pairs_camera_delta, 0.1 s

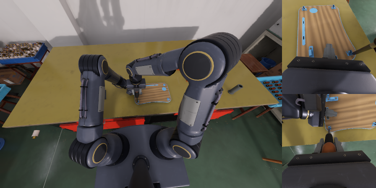R -29 -10 651, 0 52 85, 100 -7 5, 34. L -4 -8 810, 76 44 48, -17 85 -51, 0. Base. Camera 718, 0 -51 -86

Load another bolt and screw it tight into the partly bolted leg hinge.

R: position x=+0 y=+0 z=+1 grip=-10 | L: position x=+0 y=+2 z=+3 rotation rx=-0.1 ry=-0.4 rz=+0.2 grip=+4 | base forward=+0 left=+0 turn_left=+0.0
